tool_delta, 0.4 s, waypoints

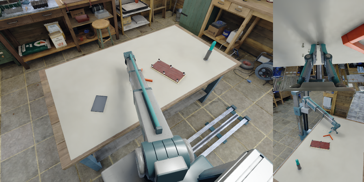R -20 881 779, 20 86 -47, 92 0 39, 10. Base. Camera 902, 0 79 61, 100 0 0

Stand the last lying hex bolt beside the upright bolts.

R501500501499500499500 B500500500
